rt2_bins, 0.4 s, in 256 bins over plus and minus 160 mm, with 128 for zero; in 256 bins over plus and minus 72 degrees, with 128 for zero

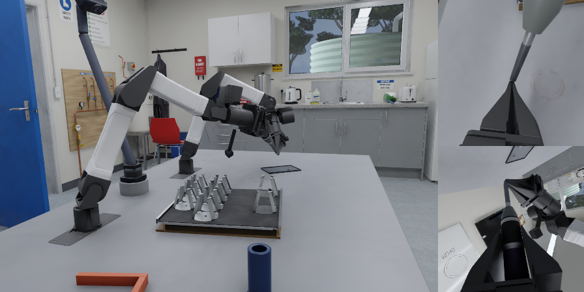R 418 190 191, 49 85 -21, -83 52 19, 33. L 456 294 106, 32 -51 -80, -94 -5 -34, 1. Camera 672 -941 344, -34 93 -16, 94 34 -3

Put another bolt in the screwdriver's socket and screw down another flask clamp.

0 127 128 128 127 126 130 177 127 128 128 129 130 126 255
